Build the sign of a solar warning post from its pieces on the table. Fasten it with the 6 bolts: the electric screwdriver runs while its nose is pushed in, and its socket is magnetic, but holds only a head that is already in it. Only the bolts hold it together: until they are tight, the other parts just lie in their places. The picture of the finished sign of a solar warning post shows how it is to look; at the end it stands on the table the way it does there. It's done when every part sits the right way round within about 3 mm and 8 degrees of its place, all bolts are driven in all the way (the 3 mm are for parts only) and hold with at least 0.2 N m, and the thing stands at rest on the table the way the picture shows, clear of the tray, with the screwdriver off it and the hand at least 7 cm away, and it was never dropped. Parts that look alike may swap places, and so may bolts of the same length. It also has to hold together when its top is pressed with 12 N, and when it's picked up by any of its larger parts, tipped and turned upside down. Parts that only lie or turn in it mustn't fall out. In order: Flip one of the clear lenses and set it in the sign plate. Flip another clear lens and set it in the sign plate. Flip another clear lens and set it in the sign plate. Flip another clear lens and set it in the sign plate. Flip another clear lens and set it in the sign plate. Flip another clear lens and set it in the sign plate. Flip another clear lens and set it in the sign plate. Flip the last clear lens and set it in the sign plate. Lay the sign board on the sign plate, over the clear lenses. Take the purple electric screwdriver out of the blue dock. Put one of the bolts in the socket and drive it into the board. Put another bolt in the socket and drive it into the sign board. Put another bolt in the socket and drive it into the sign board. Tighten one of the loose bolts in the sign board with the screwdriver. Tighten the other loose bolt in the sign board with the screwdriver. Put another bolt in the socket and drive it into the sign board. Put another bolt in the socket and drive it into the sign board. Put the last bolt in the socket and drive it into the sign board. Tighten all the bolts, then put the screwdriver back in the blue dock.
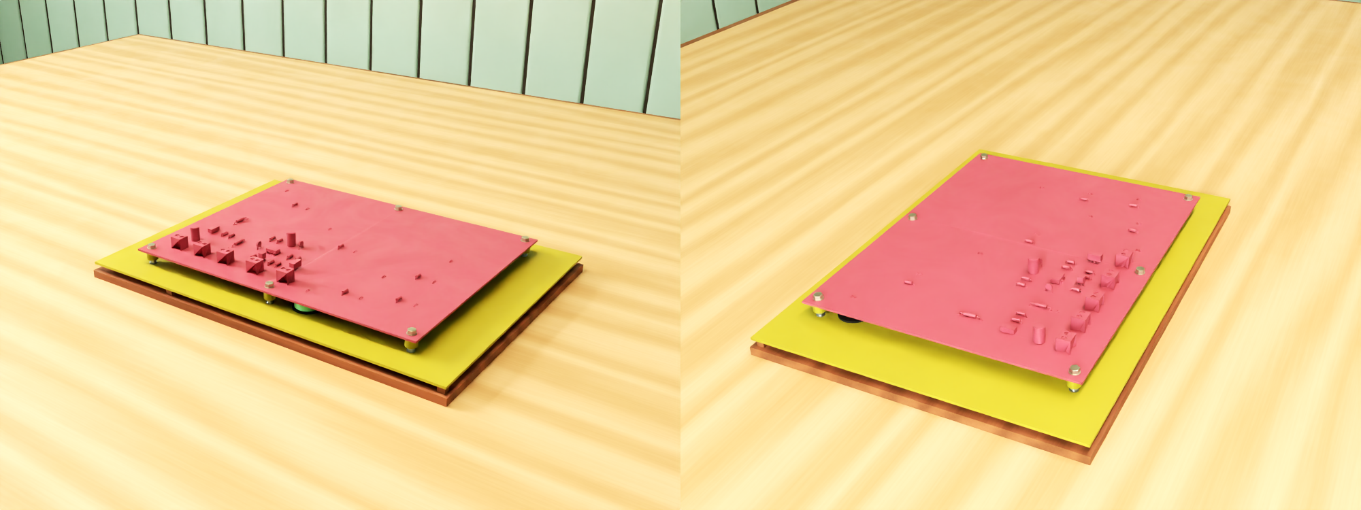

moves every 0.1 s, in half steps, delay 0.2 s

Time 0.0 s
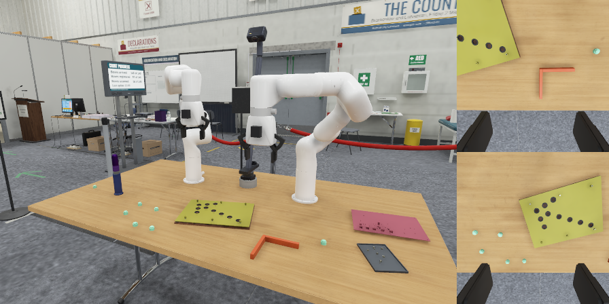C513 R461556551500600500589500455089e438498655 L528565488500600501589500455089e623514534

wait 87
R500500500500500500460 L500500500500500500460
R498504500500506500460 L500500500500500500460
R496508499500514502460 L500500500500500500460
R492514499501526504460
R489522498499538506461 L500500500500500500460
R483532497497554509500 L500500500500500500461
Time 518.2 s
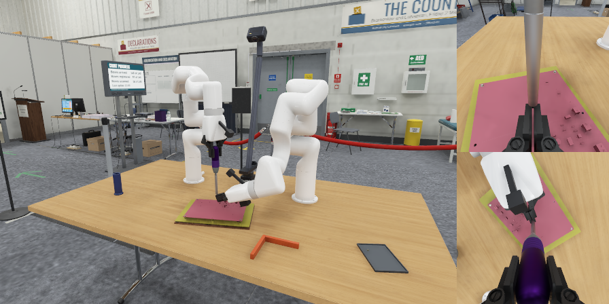C513 R486569531502600499434501425031e451498633 L489617529416536541544500590002e576504545

R500498500500476500500
R500498500500490500500
hold
hold
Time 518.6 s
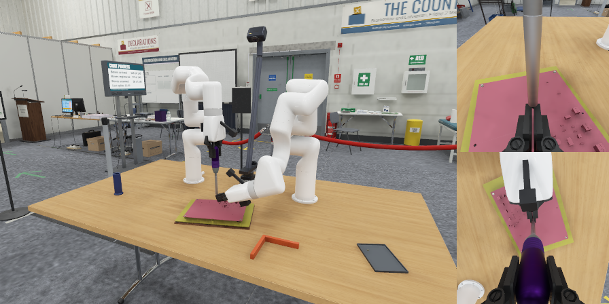C513 R486569531502600500449501414031e451498633 L489617530416536541544500590002e576504545

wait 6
L500502500500500500514
L500502500500500500505
hold
hold
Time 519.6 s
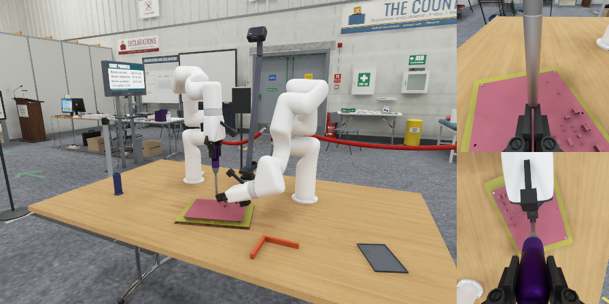C513 R486569531502600500449501414031e451498633 L489618530416536541544500590004e576504545

hold
hold
R500496500 L502498500
R500490500 L508498497
R500480500 L517500493
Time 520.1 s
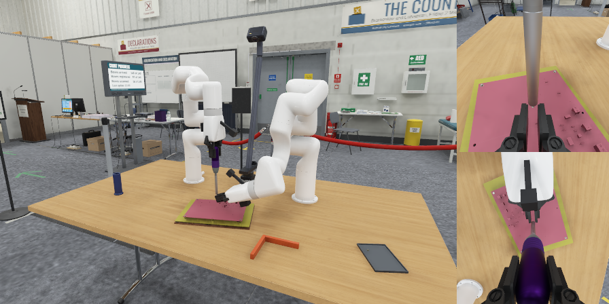C513 R486569531502600500449501414031e451498633 L490618530416536541544500590011e576504545

R500476500 L524502488
R500478500 L524502488
L515500493
hold
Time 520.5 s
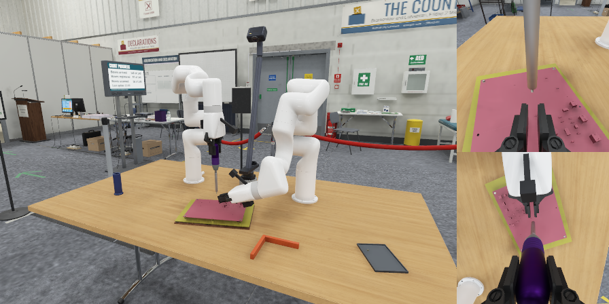C513 R486565531502600500449501414031e451498633 L494618528416536541544500590011e578504545

hold
hold
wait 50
R501502506 L504500497
R503506516 L511500494
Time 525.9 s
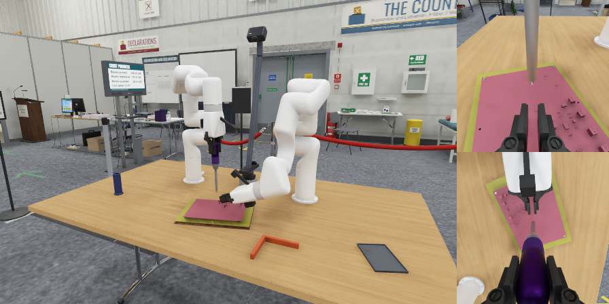C513 R486565531502600500449501414031e451498633 L494618527416536541544500590011e578504545

R507514529 L524498488500500498500
R509520543 L537498481501498494503
R512532559 L554494470504496489500
R514540571 L569492466509496482500
